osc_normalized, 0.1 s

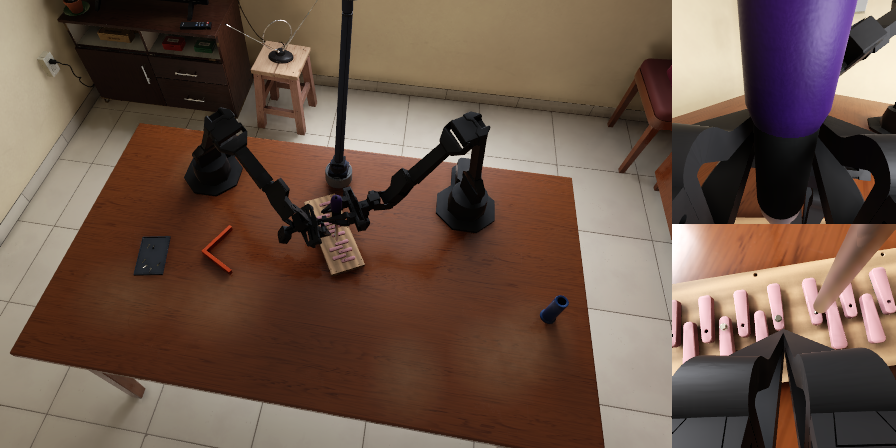R 279 9 41, -22 53 -82, 92 39 0, 0. L 309 16 196, 47 -88 1, -88 -47 0, 29. Camera 1114 200 1395, -54 -10 -83, -18 98 -1

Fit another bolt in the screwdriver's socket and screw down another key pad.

[0.000, 0.000, 0.000, 0.000, 0.000, 0.000, 1.00, 0.000, 0.000, 0.000, 0.000, 0.000, 0.000, 0.41]
